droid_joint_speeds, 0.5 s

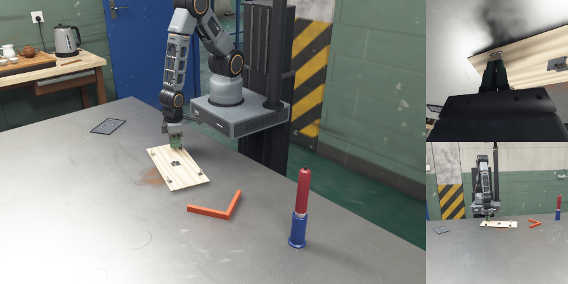R joints -14 30 135 0 15 34, 360 73 793, -1 0 -100, 34 94 -1, 5. Torso joints 480. Base. Camera 964 1217 1477, -50 -73 -47, -82 57 -2

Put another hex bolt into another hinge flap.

[0.00, 0.04, 0.00, 0.00, -0.04, 0.00, 0.95, 0.000, 0.000, 0.000, 0.000]
